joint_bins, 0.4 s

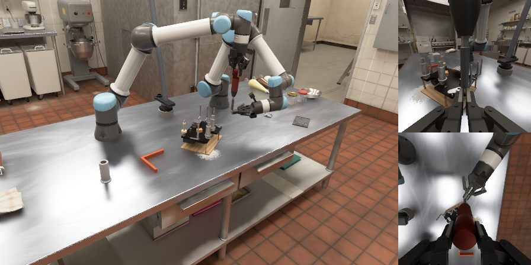R joints 46 30 47 75 91 -44, 441 166 380, -1 -3 -100, 100 1 -1, 37. L joints -11 25 108 57 42 11, 451 180 150, -49 -85 -17, -87 50 0, 4. Camera 1461 -911 775, -68 56 -46, 62 79 4

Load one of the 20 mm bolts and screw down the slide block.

128 128 128 128 128 128 1 128 128 128 128 128 128 54
